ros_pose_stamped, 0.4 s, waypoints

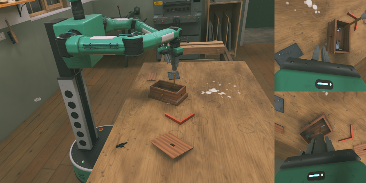R 656 25 268, -2 3 -100, 65 -76 -4, 35. L 597 257 194, 35 -41 -84, -52 -83 19, 10. Base. Camera 738 -1306 801, -23 85 -48, 97 21 -10
right_pose: {position: {x: 0.6562, y: 0.0252, z: 0.2676}, orientation: {x: -0.939, y: -0.344, z: 0.002, w: 0.018}}
right_gripper: {position: 0.0355}
left_pose: {position: {x: 0.5967, y: 0.2573, z: 0.1943}, orientation: {x: 0.929, y: -0.239, z: 0.232, w: 0.163}}
left_gripper: {position: 0.0101}
base: {forward: 0.0000, left: 0.0000, turn_left: 0.000}

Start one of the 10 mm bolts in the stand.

right_pose: {position: {x: 0.6553, y: 0.0201, z: 0.2288}, orientation: {x: -0.939, y: -0.344, z: -0.002, w: 0.001}}
right_gripper: {position: 0.0003}
left_pose: {position: {x: 0.6146, y: 0.3001, z: 0.1434}, orientation: {x: 0.985, y: -0.005, z: 0.117, w: 0.130}}
base: {forward: 0.0000, left: 0.0001, turn_left: 0.000}
